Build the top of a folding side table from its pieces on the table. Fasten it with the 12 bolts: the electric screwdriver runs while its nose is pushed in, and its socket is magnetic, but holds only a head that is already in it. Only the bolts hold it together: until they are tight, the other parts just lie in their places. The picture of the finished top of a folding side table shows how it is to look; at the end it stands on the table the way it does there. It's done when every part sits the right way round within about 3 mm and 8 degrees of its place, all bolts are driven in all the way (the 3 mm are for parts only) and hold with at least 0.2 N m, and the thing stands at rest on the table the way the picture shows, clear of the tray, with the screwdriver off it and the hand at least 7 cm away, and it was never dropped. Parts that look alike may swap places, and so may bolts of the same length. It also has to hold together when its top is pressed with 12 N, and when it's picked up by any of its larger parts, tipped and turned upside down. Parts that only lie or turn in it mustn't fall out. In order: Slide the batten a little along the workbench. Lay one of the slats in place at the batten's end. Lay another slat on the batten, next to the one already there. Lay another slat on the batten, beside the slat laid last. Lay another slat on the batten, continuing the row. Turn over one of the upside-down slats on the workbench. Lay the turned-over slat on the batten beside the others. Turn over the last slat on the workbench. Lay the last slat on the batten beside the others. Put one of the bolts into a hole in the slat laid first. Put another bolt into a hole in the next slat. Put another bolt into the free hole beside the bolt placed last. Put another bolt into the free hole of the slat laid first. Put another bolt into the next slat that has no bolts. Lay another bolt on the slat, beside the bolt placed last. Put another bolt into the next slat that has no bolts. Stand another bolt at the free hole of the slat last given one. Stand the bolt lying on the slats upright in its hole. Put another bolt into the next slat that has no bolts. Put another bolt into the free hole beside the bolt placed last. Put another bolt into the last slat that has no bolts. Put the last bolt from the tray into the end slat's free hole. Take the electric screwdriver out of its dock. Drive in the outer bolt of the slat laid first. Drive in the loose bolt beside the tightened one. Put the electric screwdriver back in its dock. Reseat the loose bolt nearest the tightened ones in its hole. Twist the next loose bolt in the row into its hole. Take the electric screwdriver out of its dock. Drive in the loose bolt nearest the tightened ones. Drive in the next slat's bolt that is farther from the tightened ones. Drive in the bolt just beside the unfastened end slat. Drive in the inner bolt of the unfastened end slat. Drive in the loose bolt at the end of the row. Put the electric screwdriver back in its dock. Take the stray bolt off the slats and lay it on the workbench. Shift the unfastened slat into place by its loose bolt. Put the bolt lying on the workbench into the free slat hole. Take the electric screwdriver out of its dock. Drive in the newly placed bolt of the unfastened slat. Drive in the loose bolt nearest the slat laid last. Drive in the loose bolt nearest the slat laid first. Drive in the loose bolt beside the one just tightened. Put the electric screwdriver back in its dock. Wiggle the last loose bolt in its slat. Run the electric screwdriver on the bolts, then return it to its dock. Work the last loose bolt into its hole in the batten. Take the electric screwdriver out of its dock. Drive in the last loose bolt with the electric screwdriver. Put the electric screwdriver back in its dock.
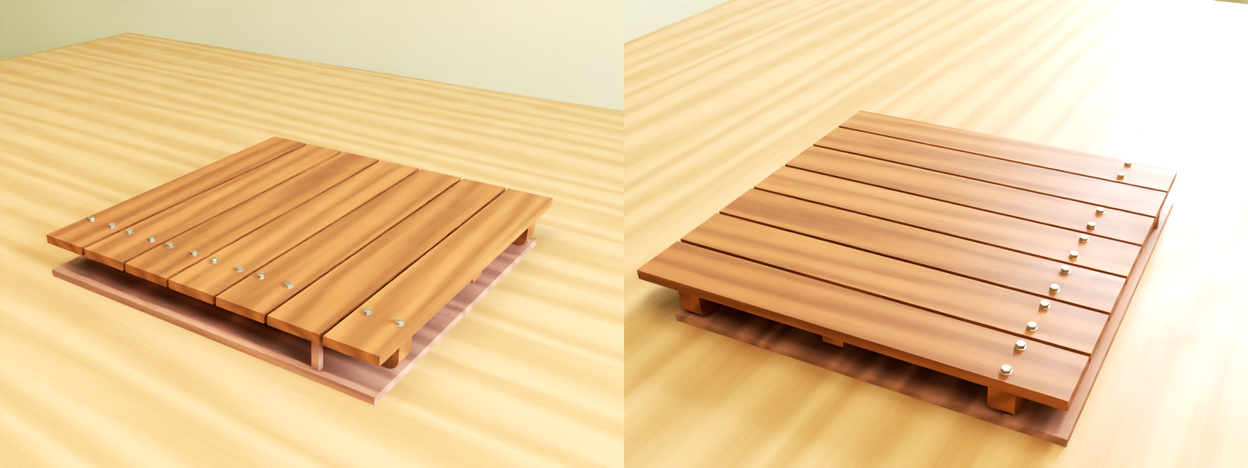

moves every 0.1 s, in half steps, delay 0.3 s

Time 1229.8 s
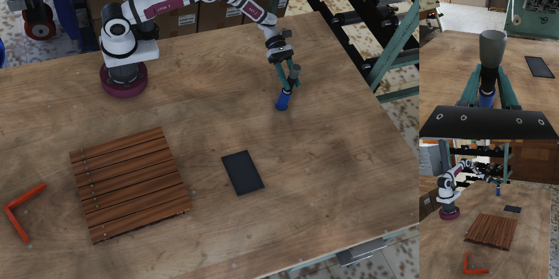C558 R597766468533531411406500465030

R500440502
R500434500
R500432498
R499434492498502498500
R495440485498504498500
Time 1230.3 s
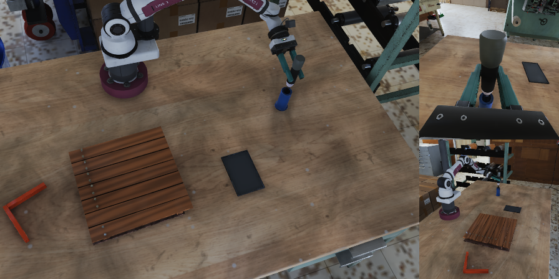C558 R597752468533532411406500465030

R490450467500508500500
R485462450500512500500
R475474431498516500500
R467484417498520500500
R459492406500524500500
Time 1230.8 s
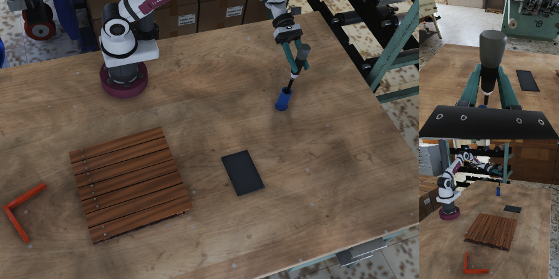C558 R595738461528532409405500470030

R454496401500526500500
R448496404500526500500
R444498406498526500500
R441498407498526500500
R437498410500526500500
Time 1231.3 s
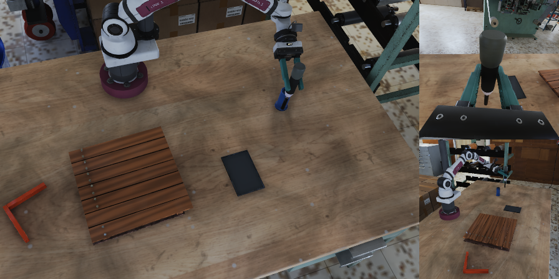C558 R584735436508532406400499491030

R433498412500526500500
R430502415500526500500
R424504418498528500500
R421502421498528500500
R419502425500526500500
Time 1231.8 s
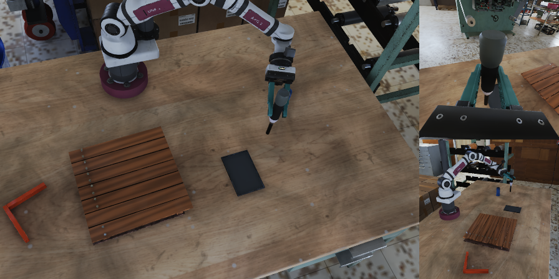C558 R567735411485532406401499515030

R416502428500526500500
R413502432500526500500
R411502437500526500500
R408504439498528500500
R404504442498528500500
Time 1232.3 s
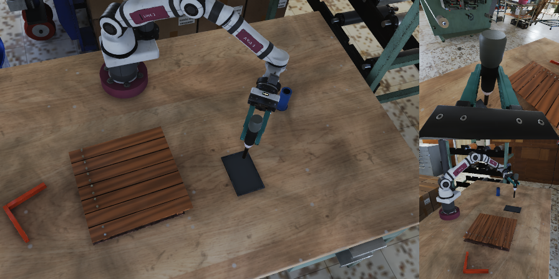C558 R545736391463532413408499539030

R403504446500528500500
R402504451500526500500
R398506455500526500500
R399506461500528500500
R397506468500528500500
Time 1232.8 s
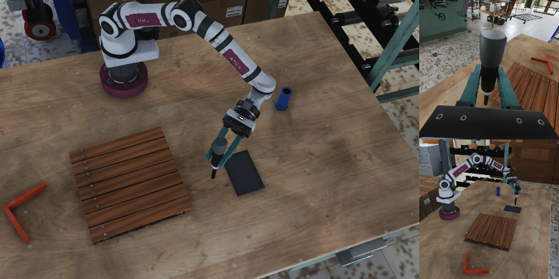C558 R519738375442532425421500561030

R395506472498528502500
R394508476498528502500
R391510481500528500500
R390510485500528500500
R390510489500528500500
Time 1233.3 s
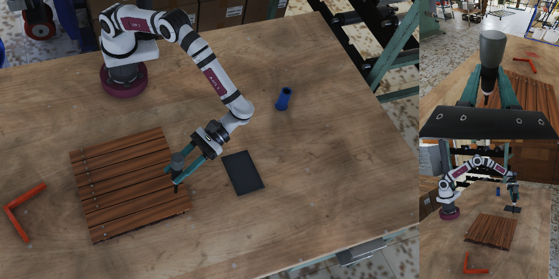C558 R488740365423531444441500581030

R391510495500528500500
R390510500500528500500
R393514503500526502500
R400516508500526502500
R414520509500522500500
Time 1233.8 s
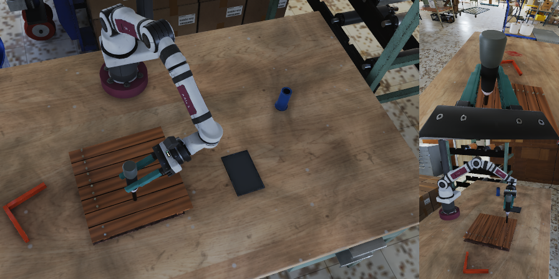C558 R461742363413532463461500592030

R430526509500518500500
R452528507500512500500
R470526505500508500500
R487522504500504500500
R496518503
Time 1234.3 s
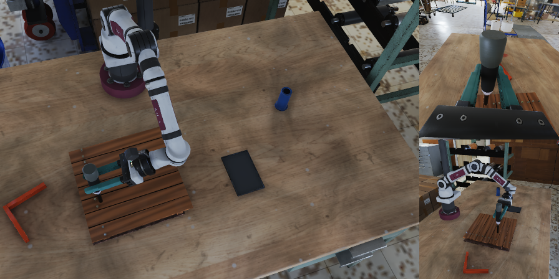C558 R440748364407532480479499598030

R500510500
hold
hold
hold
hold
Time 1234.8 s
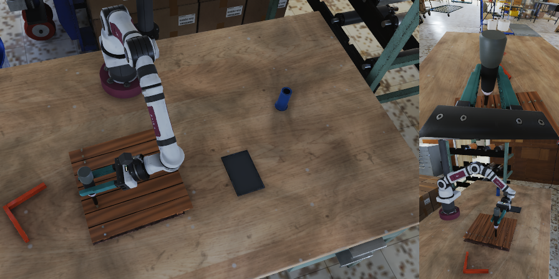C558 R438752365407532482481499598030

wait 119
R500502500
R500506500
R500510500498500500500
R500514500
R500516500
R500514500
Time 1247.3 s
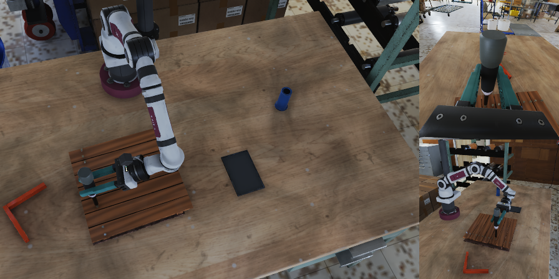C558 R438754365407531482481500598030

R502510500
R502508500
R500508502
R500508502
R500508502
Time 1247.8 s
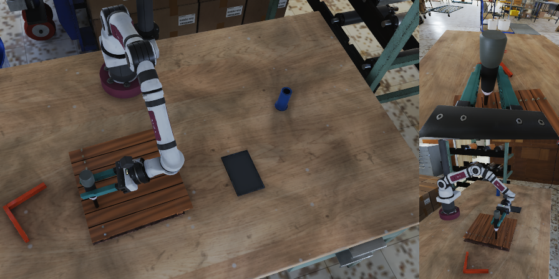C558 R438757364407531481481500598030

R500508502
R500510502
hold
hold
hold
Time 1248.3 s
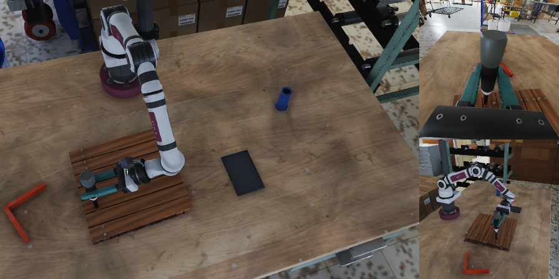C558 R438758365406530481480501598030

hold
hold
hold
hold
R500510500
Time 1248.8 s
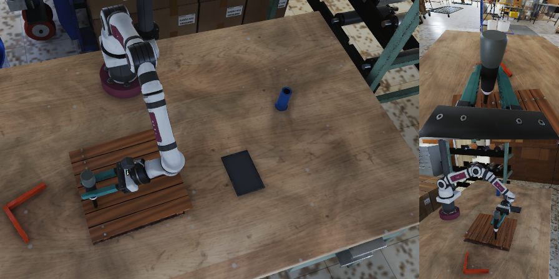C558 R438758365406530482481499598029

hold
hold
hold
hold
hold
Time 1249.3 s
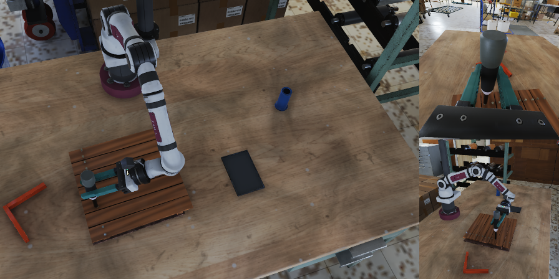C558 R438758365406530482481499598029

hold
hold
hold
R500512498
hold
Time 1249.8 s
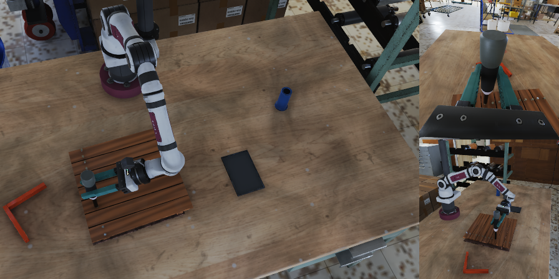C558 R438758365406530482481499598029

hold
hold
hold
hold
hold
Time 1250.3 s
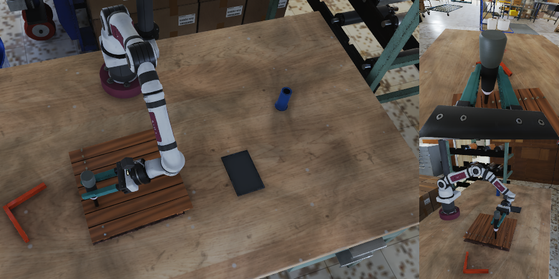C558 R439758365407532482481500598029

R498506498
hold
hold
R498506500
hold
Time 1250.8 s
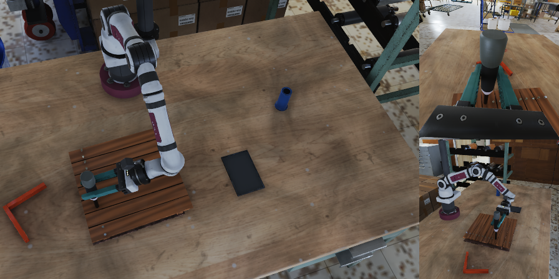C558 R438759365407531482481499598029

hold
hold
hold
hold
R498506498
